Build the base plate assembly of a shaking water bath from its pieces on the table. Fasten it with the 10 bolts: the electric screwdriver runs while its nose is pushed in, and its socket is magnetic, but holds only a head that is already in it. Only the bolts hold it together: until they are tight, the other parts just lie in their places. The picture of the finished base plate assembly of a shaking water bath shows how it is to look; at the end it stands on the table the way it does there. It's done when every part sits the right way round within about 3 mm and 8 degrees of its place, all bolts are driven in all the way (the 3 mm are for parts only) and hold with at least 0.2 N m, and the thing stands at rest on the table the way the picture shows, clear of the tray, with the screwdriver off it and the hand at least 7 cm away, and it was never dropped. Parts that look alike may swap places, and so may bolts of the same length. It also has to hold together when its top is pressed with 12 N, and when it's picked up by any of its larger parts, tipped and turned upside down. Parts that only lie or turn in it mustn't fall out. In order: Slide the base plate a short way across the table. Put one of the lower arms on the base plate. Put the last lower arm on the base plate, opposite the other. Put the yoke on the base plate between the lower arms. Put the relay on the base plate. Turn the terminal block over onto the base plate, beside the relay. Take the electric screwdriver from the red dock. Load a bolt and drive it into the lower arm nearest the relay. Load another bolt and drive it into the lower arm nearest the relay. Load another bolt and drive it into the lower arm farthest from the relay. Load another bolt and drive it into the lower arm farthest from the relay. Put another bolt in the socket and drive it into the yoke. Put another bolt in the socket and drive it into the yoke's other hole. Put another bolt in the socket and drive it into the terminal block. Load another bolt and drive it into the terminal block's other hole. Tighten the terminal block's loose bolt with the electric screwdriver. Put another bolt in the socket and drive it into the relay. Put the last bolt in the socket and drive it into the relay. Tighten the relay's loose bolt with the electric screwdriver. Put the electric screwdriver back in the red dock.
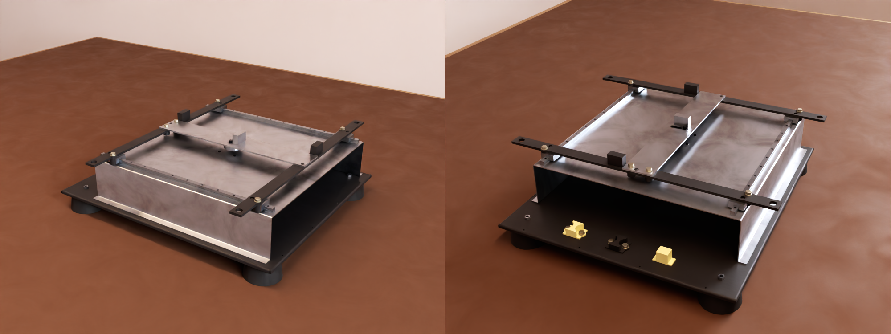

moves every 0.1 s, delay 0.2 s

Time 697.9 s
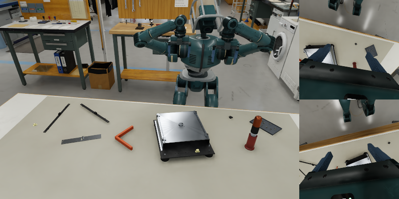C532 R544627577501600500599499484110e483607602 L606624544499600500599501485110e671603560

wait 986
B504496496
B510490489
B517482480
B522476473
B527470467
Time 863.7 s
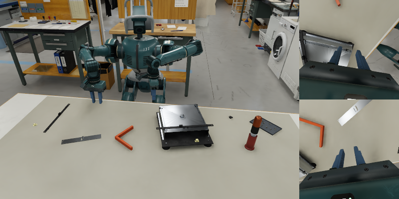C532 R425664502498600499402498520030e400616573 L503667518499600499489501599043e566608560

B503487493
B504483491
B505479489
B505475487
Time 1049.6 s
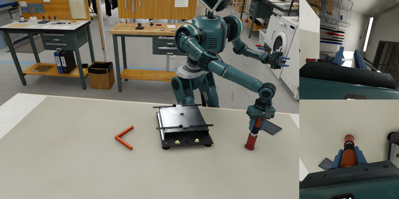C532 R628677455498600500400498496034e571605501 L713633561511475404498403525033e686653685

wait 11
R501498500
R501494500
R501487499
R500479499
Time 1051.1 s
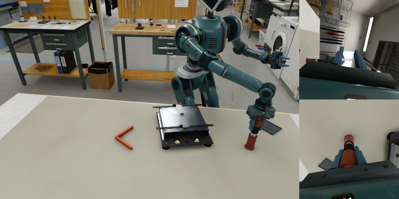C532 R629677455498600500400498496034e571605501 L713633561511475404498403525033e686653685

R499470499
R499463499
R499458499
R499458500
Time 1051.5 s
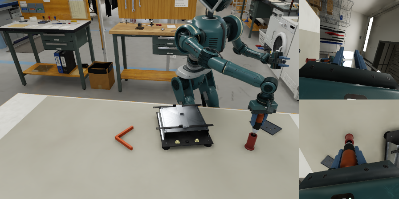C532 R629668454499600500400499496034e570601500 L713633561511475404498403525033e686653685

R500459501
R501462502
R501468502
R501475501
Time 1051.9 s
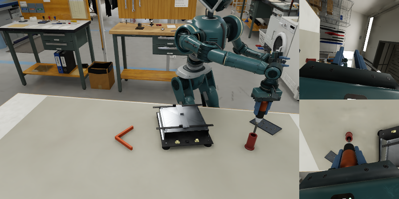C532 R628651454499600500400499496034e569593500 L713633561511475404498403525033e686653685

R500484500
R500491500
hold
hold
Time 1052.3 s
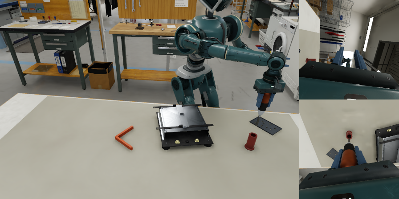C532 R629642455498600500400498496034e569588501 L713633561511475404498403525033e686653685

hold
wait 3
B500500494
B500500482
R499499500 B500500467
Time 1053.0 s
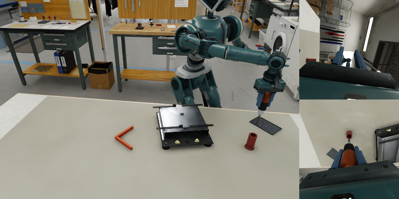C532 R628642454498600500400498497034e569588501 L713633560510475404498403525033e686653685

B499499453
B499499441
B499499431
B500499425
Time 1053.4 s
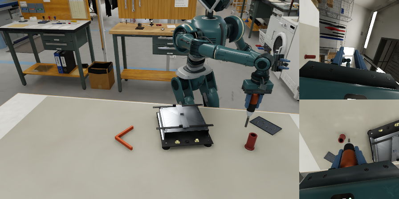C532 R607642451498600500400498509034e553588505 L704633546498475403502403525033e693653673

B500499424
B500500425
B499500430
R501498501 B499499436
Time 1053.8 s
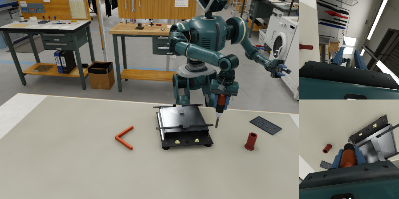C532 R570642452499600500405499530034e529588516 L685633523477475406507403524033e702653650

B499499447
B500500460
B500500475
hold
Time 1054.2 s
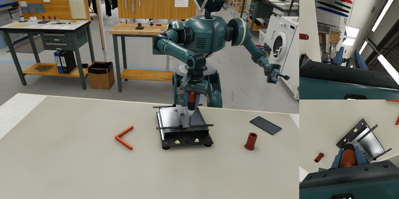C532 R545642458499600501410499544034e516588525 L669633511464475410510403523033e704653635

hold
hold
hold
hold
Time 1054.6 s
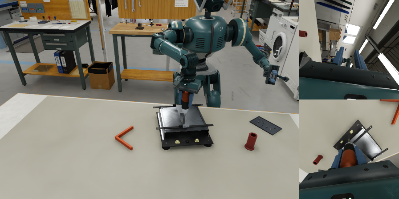C532 R541642459499600501412498547034e512588529 L666633509461475411511403523033e705653630

hold
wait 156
R502498501 L500500499500500499497
R505496502500499500500 L500500498502500498507
R513495504500498500500 L500505494504499493490
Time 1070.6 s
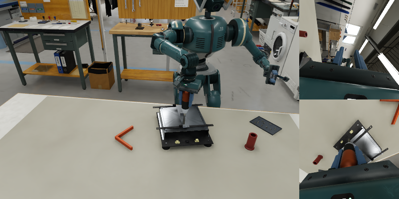C532 R541642459499600501412498547034e512588529 L666633509461475411511403523033e705653630

R524495508500495500500 L498516490509499486496
R533496512500493500500 L498528487513499479495
R539497515500491500500 L499536487516500473500
R541498516500490500500 L500539488518501471494
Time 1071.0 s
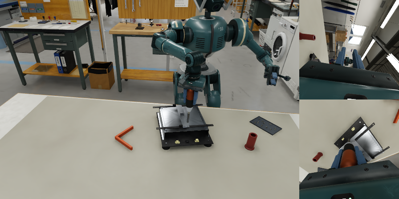C532 R549640462498600501409498541034e513587528 L665639505459493409493401511023e713644626

R536498514500491500500 L502533491516502474500e527447467
R529498511500492500500 L503526494513503479500
R524497510500493499500 L501522496512504482500e510469476
R524497510500493499500 L502520496511503483500
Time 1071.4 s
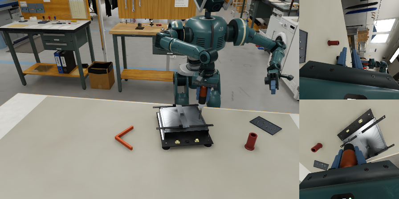C532 R564640468498600500404498529034e518586527 L665653500460527412458410492017e724624613

R527498510500492500500 L501523496513505482496e501490479
R532499511500490500500 L500527495516508478500
R537500513500488500500 L498530495518511476497
R542501514500487500500 L499533495521514473500e490510463
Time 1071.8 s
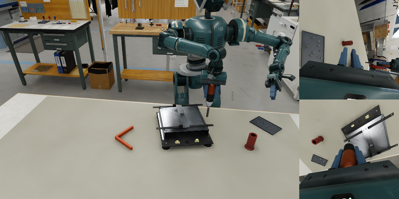C532 R576639472499600500402499517034e523586526 L666663498466553422434428480013e725619604

R547502516500486500500 L501536496524517471500
R549504517500487500500 L502540497527520472500
R545505517500489500500 L503544498528522474500
R536508514500492500500 L503545498528522477500
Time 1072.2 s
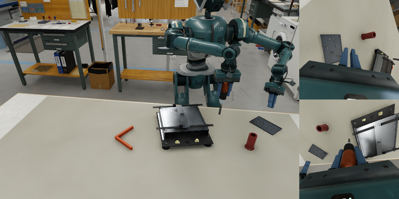C532 R594641478498600500400498498034e535586525 L666678496478585452408466481009e719623586

R526510510500495499500 L503544498526521480500
R515510506500497499500 L503538498521517486500
R507507503 L502531498516513490500
R503503502 L502521499509507494500
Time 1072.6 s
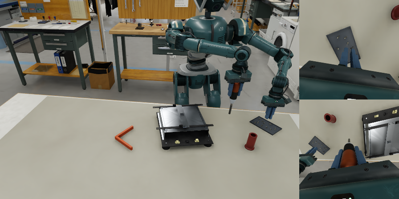C532 R606645483499600500401499489034e543589525 L667696495496599490400496504009e705628566

L500513499504503497500
L501506500
hold
hold
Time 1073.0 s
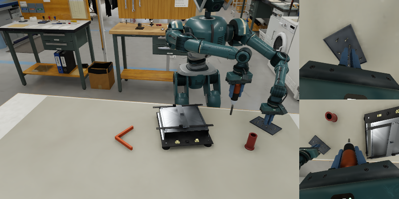C532 R607646483499600500401499489034e544589525 L668702495501600500401501511009e699630561

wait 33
L500501500
L500503501
L500506501500499500500
L501508501500498500500
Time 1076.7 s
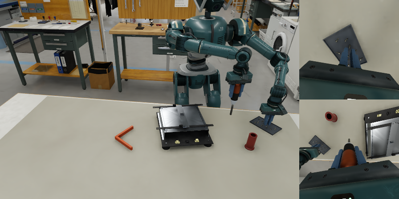C532 R607646483499600500401499489034e544589525 L668702495501600499401501510009e699630561

L501508501
L501506501
L500504500
L500503499
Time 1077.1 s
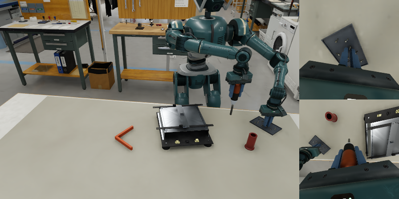C532 R607646483499600500401499489034e544589525 L668705495501600500400501509009e698631562

L499502499
hold
hold
L500500500500500501491
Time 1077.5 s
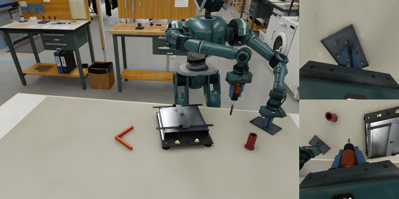C532 R607646483499600500401499489034e544589525 L668706495501600500400501509009e698632561

hold
hold
hold
hold
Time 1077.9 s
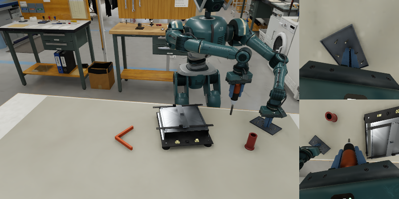C532 R607646483499600500401499489034e544589525 L668706495500600500400500509002e698632562

hold
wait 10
L499498500500498500500
L498495500500496501500
L495490499500490503500
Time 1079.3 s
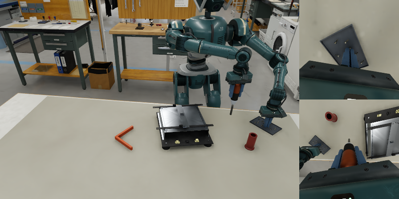C532 R607646483499600500401499489034e544589525 L668706495500600500400500508002e698632562

L491486498501482505500
L486485497501472507500
L482486496502465510500
L481489496504461511500
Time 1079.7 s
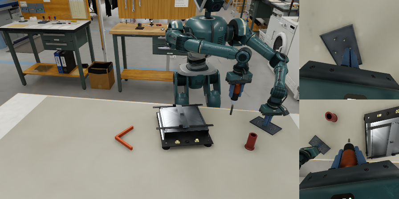C532 R607646483499600500401499489034e544589525 L664701494494600499402494483002e698631562

L481492495505460512500e499502500
L481494495507459512500
L482494496509459512500
L482495498510460513500
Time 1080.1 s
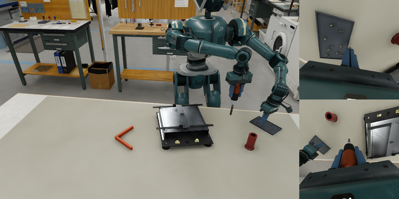C532 R607646483499600500401499489034e544589525 L657698492478598498429483432002e698633562

L483495498511461513500
L484495497513461513500
L483495497515462513500
L483496497517463513500
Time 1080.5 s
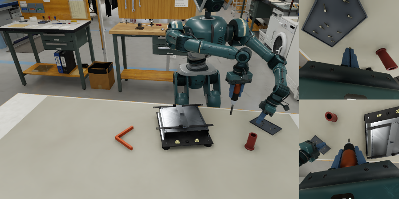C532 R607646483499600500401499489034e544589525 L650696491463593497473486405002e697635563

L484496497518464513500
L484496497520465513500e496505500
L485496497521465513500
L485495497522466514500
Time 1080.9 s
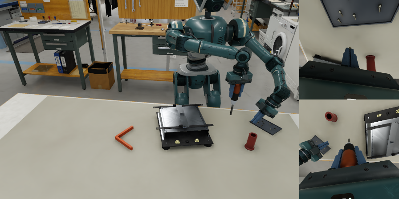C532 R607646483499600500401499489034e544589525 L643694490447585496531515406002e695639564

L484495497524467514500
L484494496525468514500
L484494495526469514500
L486495496527471515500
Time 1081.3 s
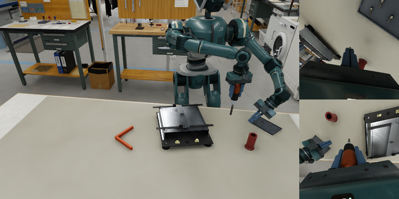C532 R607646483499600500401499489034e544589525 L636692488434575494563551441002e693642564

L486496496529472515500e493504498
L485496497530473514500
L485495497531474514500
L484494498532476515500
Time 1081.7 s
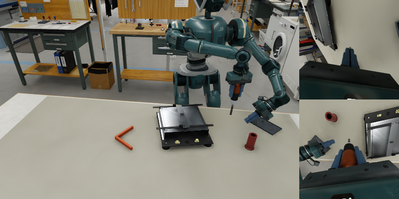C532 R607646483499600500401499489034e544589525 L631690487423564493564576488002e690644564

L484494497533477515500
L484494497533479515500
L484494497534480515500
L484495497536481515500
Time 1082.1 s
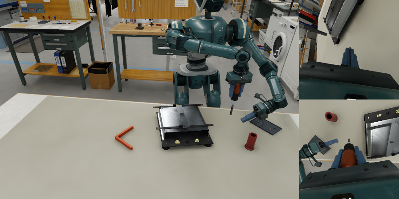C532 R607646483499600500401499489034e544589525 L623687486413548491538577551002e686647563

L482494497537483515500e489502496
L481494496536485515500
L480493495536486515500
L479493496534488514500
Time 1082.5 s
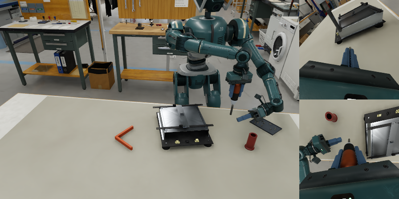C532 R607646483499600500401499489034e544589525 L617685485407535490510550586002e682648562

L479493497528491512500
L482494498520494508500
L487496499511497505500
L494498499505499502500
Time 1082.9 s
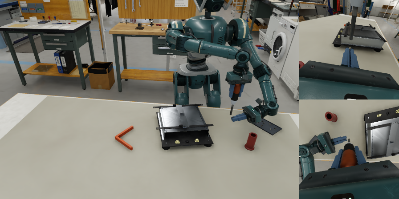C532 R607646483499600500401499489034e544589525 L608682483403522489489505599002e675650560

hold
hold
L500499500500500500500
hold
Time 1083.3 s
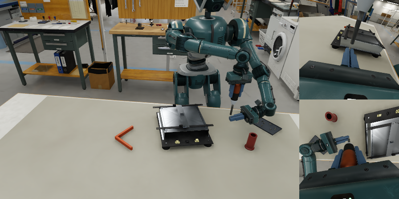C532 R607646483499600500401499489034e544589525 L606682483403520489489500599002e674650559

L500500500
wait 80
L500499500
L500497501500500501500
L500495501500500502500
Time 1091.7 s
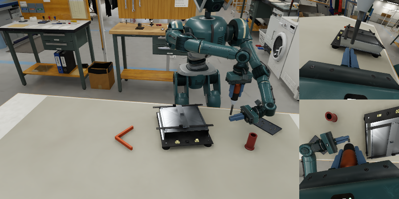C532 R607646483499600500401499489034e544589525 L606682483403520489489500599002e674650559

L501494501500500503500
L500494501500500503500
L500495501500500503500
L499495500
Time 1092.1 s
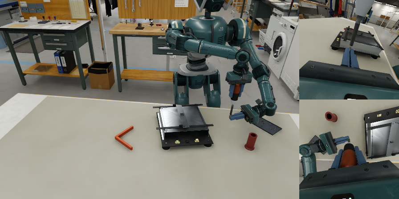C532 R607646483499600500401499489034e544589525 L606679483402517489488499599002e674651560

L500496499
L500497499
L501498500
L501498501499500501500
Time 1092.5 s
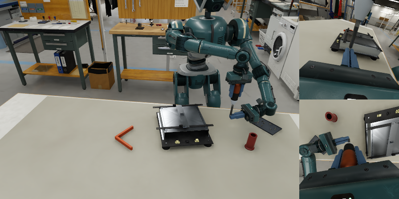C532 R607646483499600500401499489034e544589525 L606678483402515489488499599002e674650560

L499497502
hold
L499497500
L500496499
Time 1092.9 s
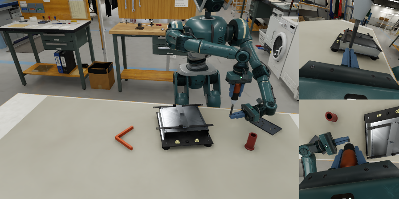C532 R607645483499600500401499489034e544589525 L606678483402515489488500599002e675651560

hold
R500501501500508500500 L500496500
R500502501500523500500
R500502500501535500500 L500497501500500502500
